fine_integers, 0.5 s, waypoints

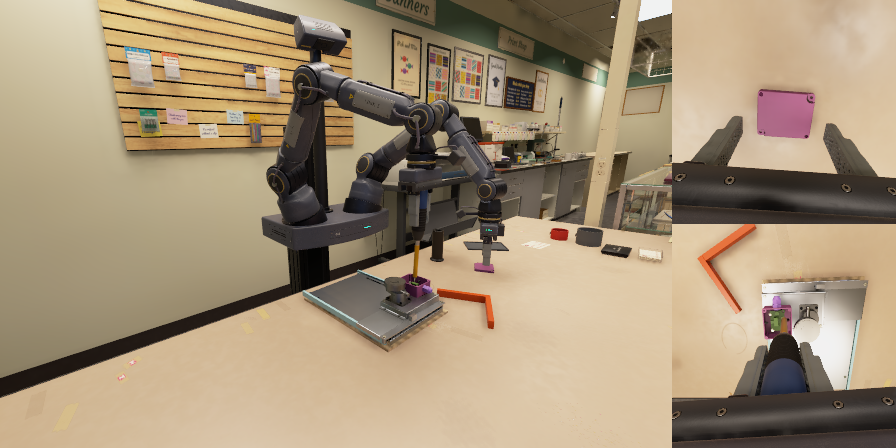R 559 -122 996, -1 -1 -100, 10 -100 1, 32. L 539 259 803, 0 0 -100, -48 88 0, 85. Base. Camera 997 -693 1163, -78 58 -24, 60 80 -4
55858,-12189,99629,31318,1563,-172,3187,53905,25894,80287,-7719,30436,66,8462,0,0,0

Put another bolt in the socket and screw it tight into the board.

56384,-11774,97629,31305,1551,-150,2198,53909,25894,80284,-7721,30438,64,8462,-6,14,0
